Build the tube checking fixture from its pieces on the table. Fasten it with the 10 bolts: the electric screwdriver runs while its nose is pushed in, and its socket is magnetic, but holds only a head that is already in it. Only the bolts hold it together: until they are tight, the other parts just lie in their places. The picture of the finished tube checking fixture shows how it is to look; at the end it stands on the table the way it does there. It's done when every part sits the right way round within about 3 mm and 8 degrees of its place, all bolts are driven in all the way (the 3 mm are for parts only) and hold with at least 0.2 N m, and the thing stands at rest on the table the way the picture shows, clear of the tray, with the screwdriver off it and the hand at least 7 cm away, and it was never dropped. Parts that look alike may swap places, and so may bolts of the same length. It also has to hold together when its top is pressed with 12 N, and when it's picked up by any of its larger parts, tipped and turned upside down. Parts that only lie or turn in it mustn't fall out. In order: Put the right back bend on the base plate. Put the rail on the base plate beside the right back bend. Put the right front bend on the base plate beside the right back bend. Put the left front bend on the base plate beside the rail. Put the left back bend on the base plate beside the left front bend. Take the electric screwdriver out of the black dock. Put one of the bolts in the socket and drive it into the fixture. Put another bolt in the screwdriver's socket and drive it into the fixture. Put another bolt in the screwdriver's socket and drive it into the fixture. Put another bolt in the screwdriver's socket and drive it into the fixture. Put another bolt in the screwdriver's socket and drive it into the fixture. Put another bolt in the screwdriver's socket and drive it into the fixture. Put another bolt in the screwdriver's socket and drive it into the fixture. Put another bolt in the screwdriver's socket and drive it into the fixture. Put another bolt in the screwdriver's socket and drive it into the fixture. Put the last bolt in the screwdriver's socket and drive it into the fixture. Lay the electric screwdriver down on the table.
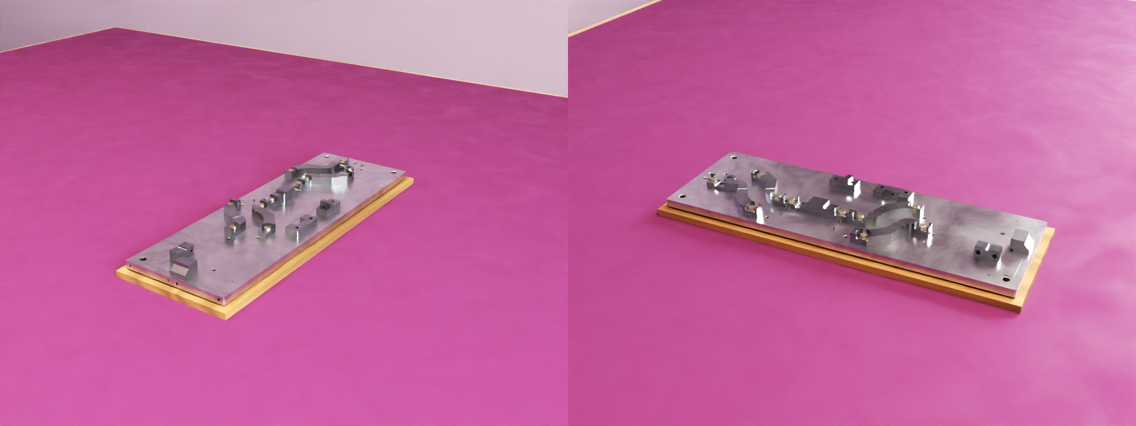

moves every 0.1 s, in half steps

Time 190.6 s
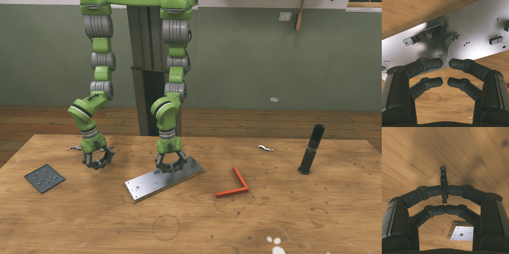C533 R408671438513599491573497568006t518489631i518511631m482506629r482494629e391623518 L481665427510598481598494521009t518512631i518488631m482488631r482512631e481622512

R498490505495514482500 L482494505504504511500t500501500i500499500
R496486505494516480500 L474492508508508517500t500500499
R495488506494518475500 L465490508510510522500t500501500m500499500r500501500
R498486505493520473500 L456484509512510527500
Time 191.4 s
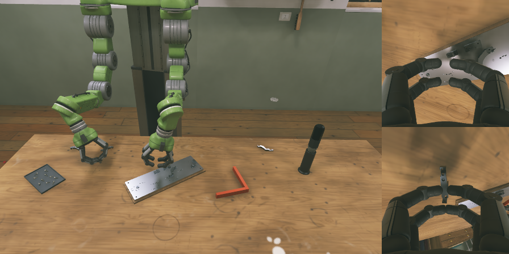C533 R408665439545586476583470547006t518489631i518510631m482506629r482494629e384627529 L463660431471596496595529508012t518514630i518486631m482486631r482514631e482616508

R496486505499518469500 L453484512508512535500t500501500i500499500m500499500r500501500
R496486505500518467500 L454484510508512536500
R498486505500518467500 L454486510508512536500t500501500i500499500m500499500r500501500
R499486506502516468500 L453486512508512535500
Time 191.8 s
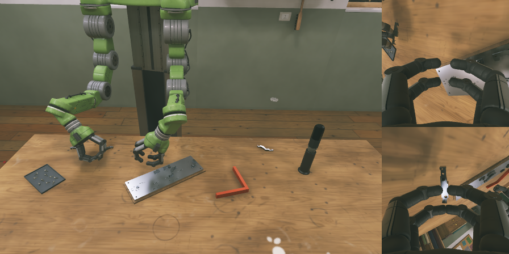C533 R408661439561573469579450535006t518489631i518510631m482506629r482494629e382629533 L452657433447585505585553502014t518515630i518485631m482485631r482515631e483614505

R498484505502514468500 L455486512507512534500t500501500i500499500m500499500r500501500
R497486507502514468500 L453486512506512536500
R497488507502514466500 L452486513505510537500t500502500i500499500m500498500r500502500
R498488505502514466500i500493496 L452486513505508537500t500501500m500499500r500501500
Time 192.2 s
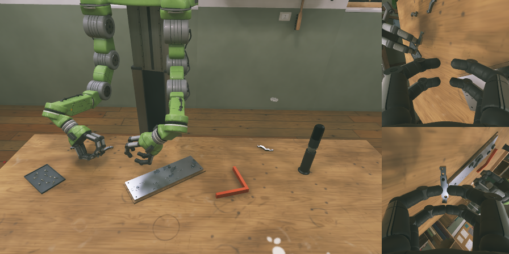C533 R407657440573557463567431526006t518489631i518510631m482506629r482494629e380630537 L441653435427567513568573498016t518516630i518484631m482484631r482516631e484613502

R498486505505512465500 L452486513505508537500t500501500i500499500m500499500r500501500
R499486506505510465500 L450484513503508537500
R500488504505510465500 L452488513503508537500t500501501i500499500m500499500r500501500
R498488505505508465500 L453488512503508537500t500500501m500500499
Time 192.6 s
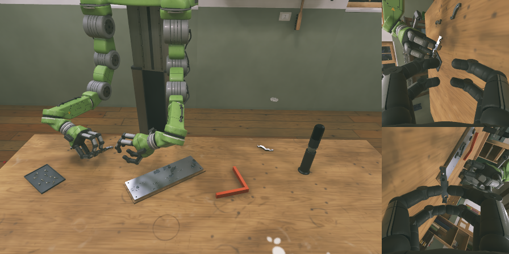C533 R407653440583539459549414518005t518489631i518510631m482506629r482494629e379632539 L430650437413545519545589496018t518517631i518483631m482483631r482517631e483615501

R498486505505508465500 L453488512501506536500t500501500i500499500m500499500r500501500
R498486505505506465500 L452490513501506536500m500499500
R500486504507504466500 L452492513502504534500
R500484504507504466500 L451490511503502528500
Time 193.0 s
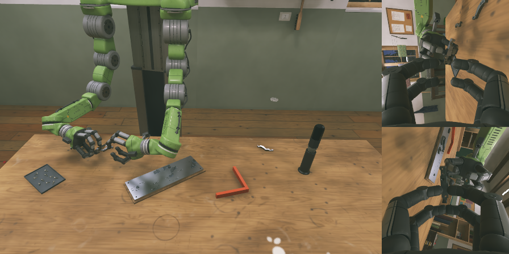C533 R406649441588519457526404511005t518489631i518510631m482506629r482494629e378632540 L419648439405522523521598496019t518518631i518483631m482482631r482518631e481617498

R499486506507504466500 L456494511502502521500
R498488504506502468500 L463496509500502515500
R498488504504500471500 L474498510
R500490504505500476500 L483498508
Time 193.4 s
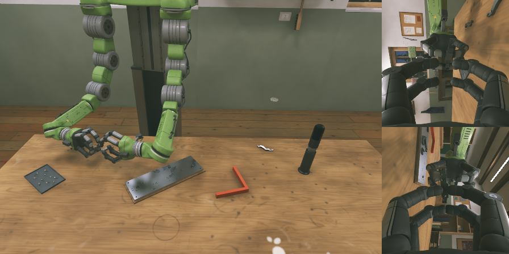C533 R405646441590500456503400506005t518489631i518510631m482506629r482494629e378633539 L412647441404513525512599496019t518518631i518483631m482482631r482518631e479619498

R500492504505500480500 L493500506
R503494503503500484500
R501494503501500487500
R501496503502500492500
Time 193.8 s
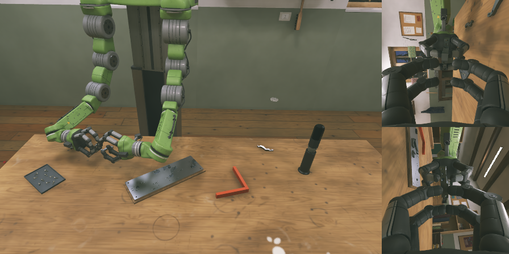C533 R405645441589491456492400503005t518489631i518510631m482506629r482494629e377633539 L411647441404513524513599496019t518518631i518483631m482482631r482518631e479619498

R501498503 L499498502
hold
hold
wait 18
Rt500505496
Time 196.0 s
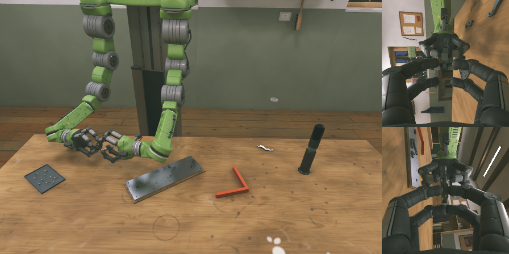C533 R405645441589491456491400503005t518489631i518510631m482506629r482494629e377633539 L411647441404513524513599496019t518518631i518483631m482482631r482518631e479619498

hold
hold
Rt500505497
hold
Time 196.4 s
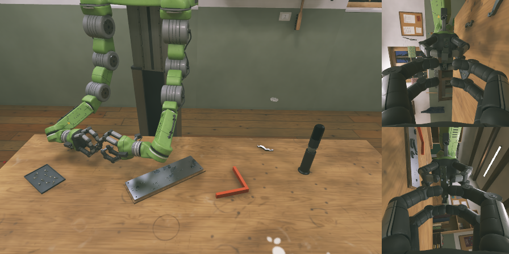C533 R405645441589491456491400503006t518489631i518510631m482506629r482494629e377633539 L411647441404513524513599496019t518518631i518483631m482482631r482518631e479619498

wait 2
Lt500499500i500501500m500501500r500499500
L499498502498500499500
L494498504497502497500
L487498505496504494500t500498499i500503498m500502499r500497498
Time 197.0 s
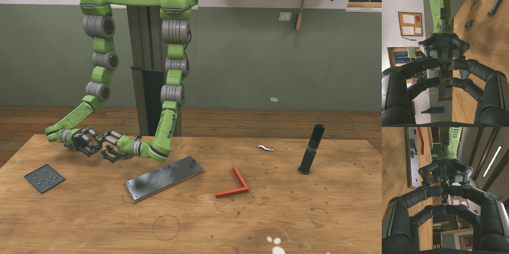C533 R405645441589491456491400503006t518489631i518510631m482506629r482494629e377633539 L411647441404515525514599495018t518517631i518483631m482483631r482517631e478619498

L482496505494504493500t500499500i500501500m500501500r500499500
L484498506496502494500
L486500507
L490500507
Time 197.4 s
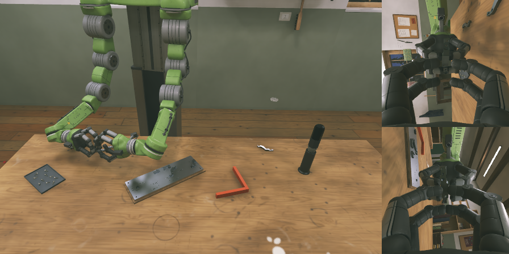C533 R405645441589491456491400503006t518489631i518510631m482506629r482494629e377633539 L407647442405519526518598493016t518516631i518484631m482484631r482516631e477618498

L494500504498500499500
L497500503
hold
L501498503
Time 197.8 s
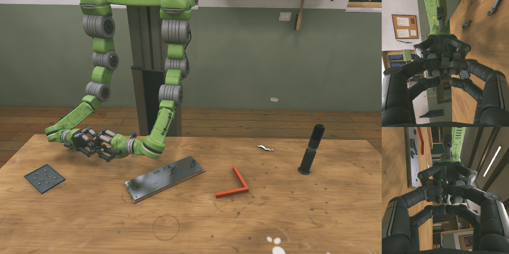C533 R405645441589491456491400503006t518489631i518510631m482506629r482494629e378633539 L406647443405520526518598492016t518516631i518484631m482484631r482516631e477619499

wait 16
L499498502
Lt500497500i500504500m500503500r500496500
Lt500496500i500506500m500505500r500495500
Lt500496500m500505500r500495500
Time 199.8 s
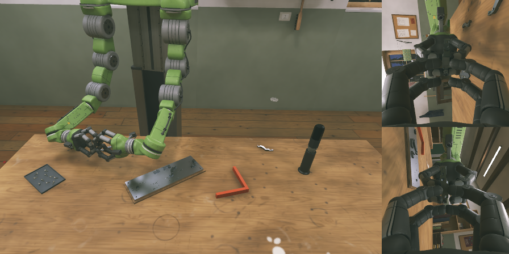C533 R405645441589491456491400503006t518489631i518510631m482506629r482494629e377633539 L406647442405519526518598492009t518513631i518488631m482487631r482513631e476619499

Lt500496500i500506500m500505500r500495500
Lt500496500i500501499m500505500r500495500
Lt500501500m500505500r500495500
L498500504m500505500r500495500
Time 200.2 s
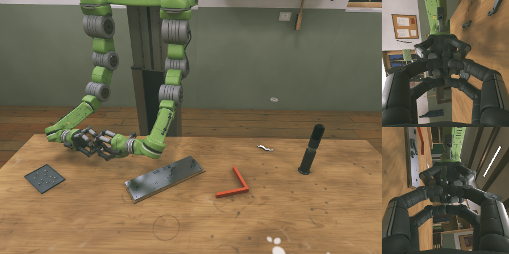C533 R405645441589491456491400503006t518489631i518510631m482506629r482494629e377633539 L406647442405519526518598492007t518512631i518488631m482492631r482507631e477619499

Lt500499499i500503498m500501499r500499499
Lt500496498i500506497m500503497r500496497
Lt500495498i500507497m500504497r500496496
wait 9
Li500508496
hold
hold
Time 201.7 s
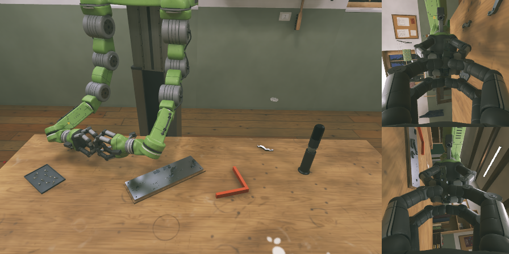C533 R405645442589491456491400503006t518489631i518510631m482506629r482494629e377633539 L406647443405520526518598492006t518511630i518489631m482494630r482506630e476619499

hold
hold
hold
hold
hold
hold
Lt500497499
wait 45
Li500508495
hold
Rt500503499i500496498m500497499r500502499
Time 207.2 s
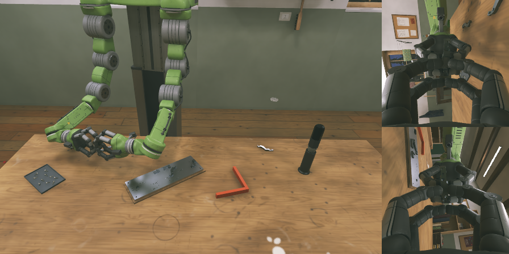C533 R405645442589491456491400503006t518489631i518510631m482506629r482494629e377633539 L406647443405520526518598492006t518511631i518489631m482494630r482506630e476619499

Rt500501500i500499500m500499500r500501500
Rt500499500i500501500m500501500r500499500
Rt500498500i500502500m500502500r500498500
Rt500497500i500503500m500502500r500498500 Li500509496m500504498r500496498
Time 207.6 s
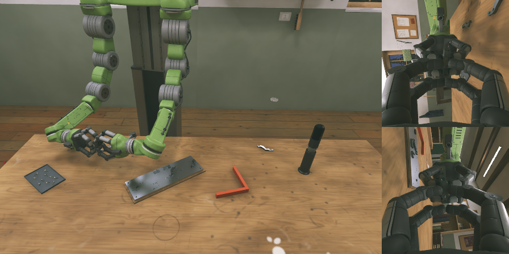C533 R405645441589491456491400503007t518488630i518511631m482508630r482492630e377633539 L406647443405520526518598492006t518512631i518490630m482494630r482506630e476619499

R502498501t500496501i500504500m500503500r500497500 Lt500496498
Rt500493501i500505500m500508500r500492500
Rt500494500 Li500507496
Rt500498500m500506501r500494501 Li500506497
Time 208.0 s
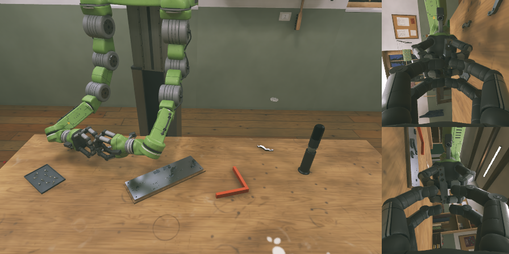C533 R405645441589491456491400503019t518481631i518516631m482514630r482486630e377633539 L406647443405519526518598492006t518513632i518491629m482494630r482506630e476619499

hold
Rt500502500m500502501r500498501 Lt500494496
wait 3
R499498502 Li500505498
R497498503
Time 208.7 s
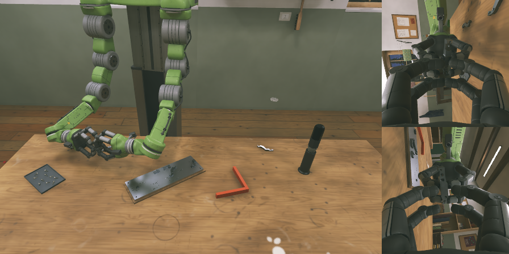C533 R405645441589491456491400503018t518483631i518517631m482517631r482483631e377633539 L406647443405519526518598492006t518513632i518491630m482494630r482506630e476619499

R490500507
R484502510
R475502515 L502498501
R465504519 L504496500
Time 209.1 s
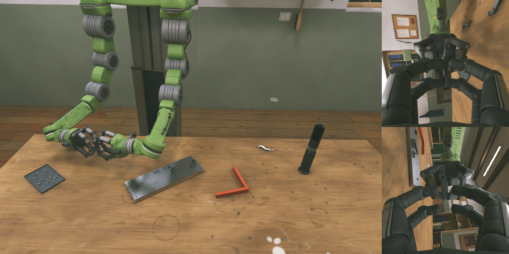C533 R401645443589491456491400503018t518483631i518517631m482517631r482483631e377633539 L406647443405519526518598492006t518512632i518491630m482494630r482506630e476619499

R465504519 L507496499
R473502516 L512498499497500497500
R482500511 L519500498494502495500
L524500496491502491500t500494496i500505498
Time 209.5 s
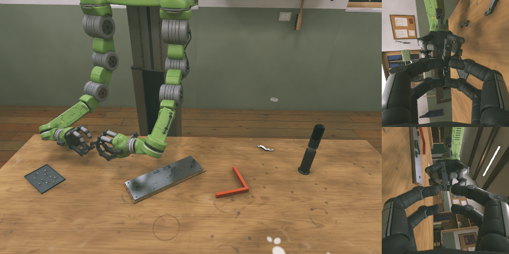C533 R395646446589491456491400503018t518483631i518517631m482517631r482483631e375633540 L408647442406522526520597490006t518512632i518491630m482494630r482506630e477618499

L527502493490502489500t500494495
L534504489486502487500
L540504485483502484500
L543506487480504480500
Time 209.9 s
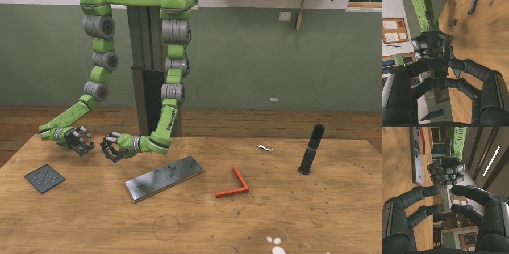C533 R395646446589491456491400503018t518483631i518517631m482517631r482483631e375633540 L416649439409534524529593480006t518512631i518490631m482494630r482506630e479617498

L545508488477506478500
L545508483476506476500
L546510481477506474500t500495497
L546508481475508473500i500507496
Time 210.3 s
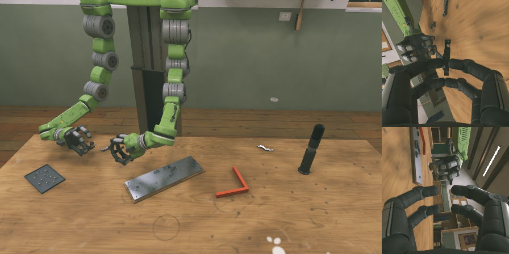C533 R395646446589491456491400503018t518483631i518517631m482517631r482483631e375633540 L426652436418553521544582463006t518511631i518490631m482494630r482506630e481616498

L545508483475510473500
L545508483477510474500
L545510483478510472500
L546510481478510472500
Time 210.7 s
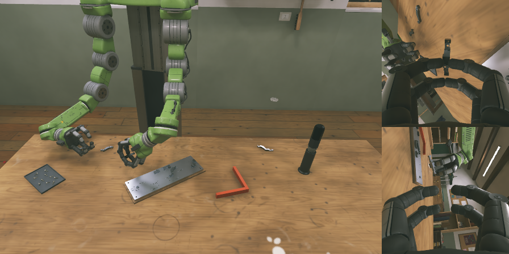C533 R395646446589491456491400503018t518483631i518517631m482517631r482483631e375633540 L437654431432572515555564447006t518511631i518490631m482494630r482506630e481615497

L545508483478512472500
L544510485480512471500
L545510483480512471500
L547510484480514471500
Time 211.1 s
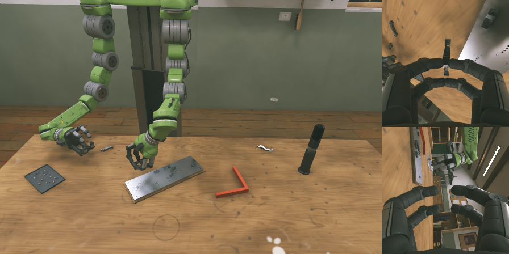C533 R395646446589491456491400503018t518483631i518517631m482517631r482483631e375633540 L447657427450586509561543433006t518511631i518490631m482494630r482506630e481615496

L546510486482514472500
L543512487483514470500
L543516487483514470500
L539518487486512474500
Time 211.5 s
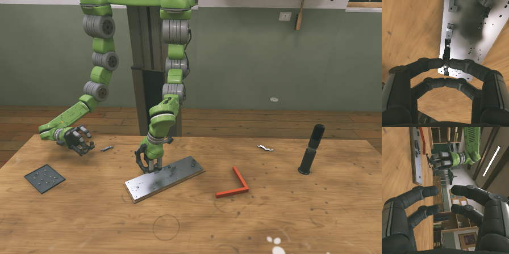C533 R395646446589491456491400503018t518483631i518517631m482517631r482483631e375633540 L458661423470595502560520422006t518511631i518490631m482494630r482506630e480616496

L534518487488510477500
L529518489489510480500
L526520492490508482500i500508495
L520518496491506485500t500496498
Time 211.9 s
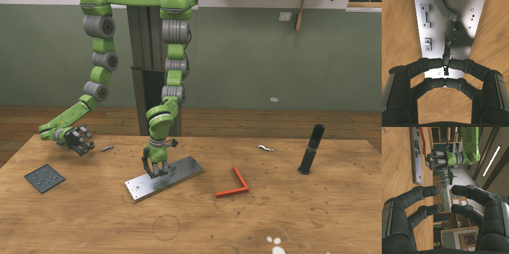C533 R395646446589491456491400503018t518483631i518517631m482517631r482483631e375633540 L465665421485599496556506417006t518511631i518490631m482494630r482506630e479619497

L514514498494506489500
L509514500496504494500
L504514500497502497500
L502512501499500497500
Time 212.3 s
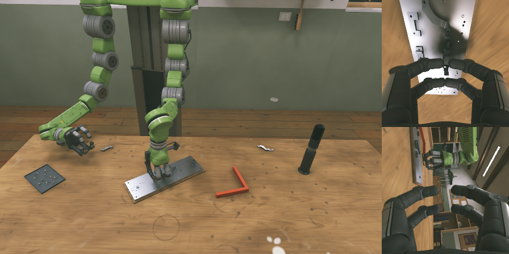C533 R395646446589491456491400503018t518483631i518517631m482517631r482483631e375633540 L468669420490599494553500415006t518512631i518490631m482494630r482506630e479621498

L502506501t500495497i500507496
hold
hold
hold
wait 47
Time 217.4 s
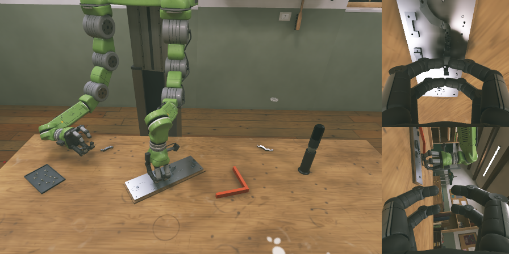C533 R395646446589491456491400503018t518483631i518517631m482517631r482483631e375633540 L468670420491599494553500415006t518512631i518490631m482494630r482506630e479622498

L499500502499500497500
L497500501498500495500
L497504501496500494500
L497506501496500494500
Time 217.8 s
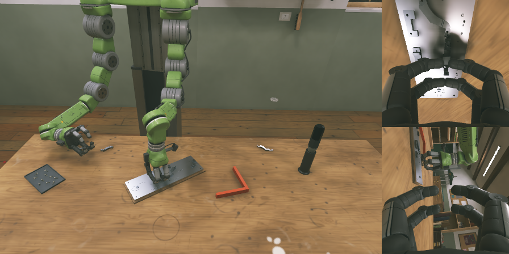C533 R395646446589491456491400503018t518483631i518517631m482517631r482483631e375633540 L467671420494600492553496415006t518512631i518490631m482494630r482506630e478622499

L499506502
L501506503
L503506503
L503504503
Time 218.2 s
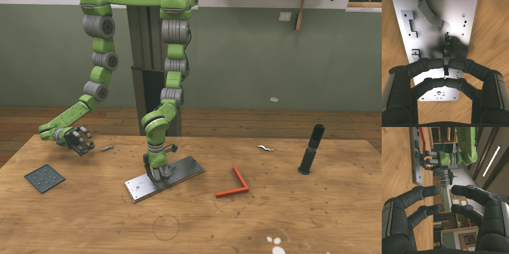C533 R395646446589491456491400503018t518483631i518517631m482517631r482483631e375633540 L467672420495600492553495415006t518512631i518490631m482494630r482506630e478623499

L501504503
L501504503
L500502500
L500500500
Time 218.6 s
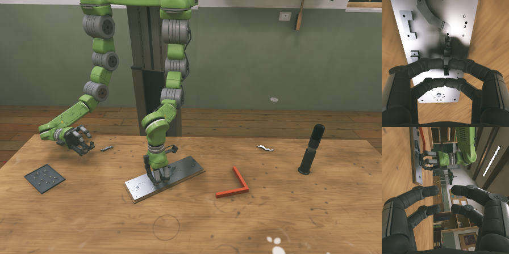C533 R395646446589491456491400503018t518483631i518517631m482517631r482483631e375633540 L468673420496600492553495416006t518512631i518490631m482494630r482506630e478623499

hold
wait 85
R498500504498500504500 Lt500498499i500504498m500502499r500498499
R495502506498500510500 Lt500500499i500501500m500501500r500499500
R491504511495500522500 Lt500501500i500499500m500499500r500501500
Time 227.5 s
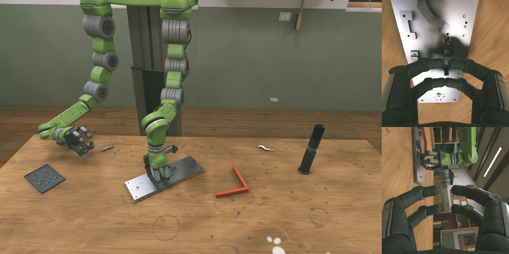C533 R394647447590494456495400504018t518483631i518517631m482517631r482483631e375633540 L468673420496600492553495416006t518512631i518490631m482493630r482506630e478623499

R487506514491500535500 Lt500502500i500498500m500498500r500502500
R481508518487498549500 Lt500503500i500497500m500497499r500503499
R475512526483494561500 L501496503t500502500m500495500r500505500
R473514530481488566500 L501490503t500500499
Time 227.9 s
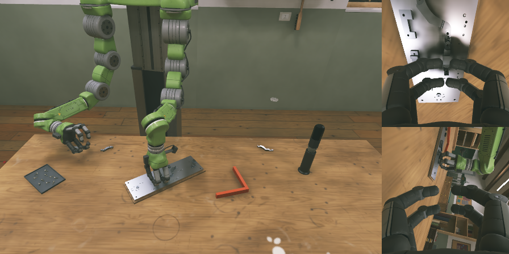C533 R391650451588520457529405514018t518483631i518517631m482517631r482483631e376633544 L467673420495600492553495415011t518514631i518488631m482491629r482509630e478623499

R473516530482484569500 L502484501t500499500r500504501
R474516528485480568500 L502478501m500498501
R476516529487476567500 L502472501
R475514526490472566500t500499500i500501500m500501500r500499500 L500472500
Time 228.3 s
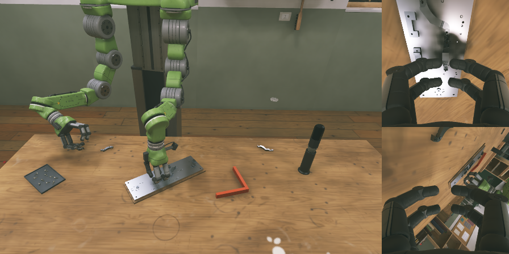C533 R385656457574556463567433532018t518483631i518517631m482517631r482483631e377632546 L468668420495600492553495415011t518513631i518487631m482487630r482513630e478622499

R473516525492468567500 L500476500
R475516526495464564500 L499484502
R477516527500460562500
R479518528503458561500
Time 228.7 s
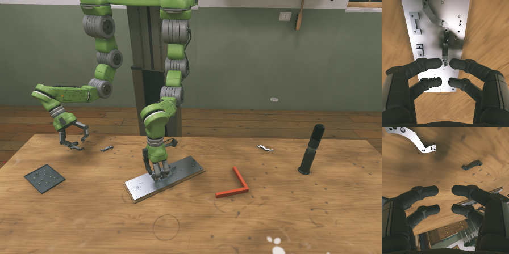C533 R379661464548584476579472555020t518482631i518518631m482518631r482482631e379631545 L467665420495600492553495416011t518513631i518487631m482487631r482513630e478621498

R477518527507456558500 L502500501
R478522525507460552500
R482526520510464542500
R487528518510472531500
